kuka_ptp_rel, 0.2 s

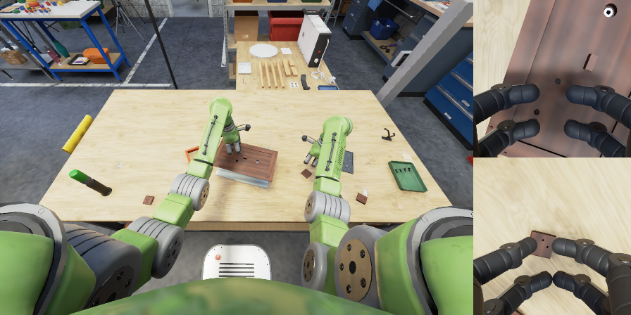R joints 20 2 54 49 46 -127 58, 538 -359 102, 6 0 -100, 83 -55 5, 13, tips 18 -21 144, 18 8 140, -18 8 140, -18 -8 140. L joints -15 20 34 58 62 -135 73, 581 7 145, 2 -22 -98, -100 -5 -1, 22, tips 18 19 131, 18 -19 131, -18 -19 131, -18 19 131. Torso joints 718. Base. Camera 104 -1 792, 54 1 -84, 1 -100 0

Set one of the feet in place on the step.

R: PTP_REL {A1 0.33, A2 -0.68, A3 -0.38, A4 -1.24, A5 -1.63, A6 2.19, A7 15.46}
R: GRIP(61.8)
R: SET_thumb({thumb_x 0.0, thumb_y -20.3, thumb_z -2.7})
R: SET_index({index_x 0.0, index_y 31.5, index_z -0.1})
R: SET_middle({middle_x 0.0, middle_y 31.5, middle_z -0.1})
R: SET_ring({ring_x 0.0, ring_y -31.5, ring_z -0.1})
L: PTP_REL {A1 0.00, A2 -0.08, A3 0.52, A4 -0.09, A5 0.45, A6 -0.61, A7 0.50}
SET_torso({t1 -2.9})
